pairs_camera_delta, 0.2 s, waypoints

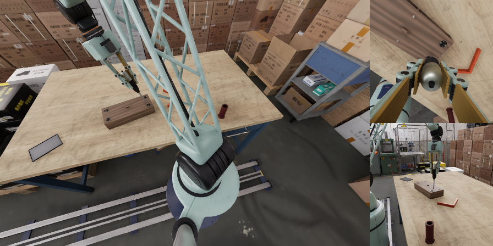R -309 -234 711, 33 61 72, 49 -76 41, 35. Base. Camera 668, 0 -57 -82

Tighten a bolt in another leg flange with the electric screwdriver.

position x=+7 y=+6 z=+0 grip=-12 | base forward=+0 left=+0 turn_left=+0.0
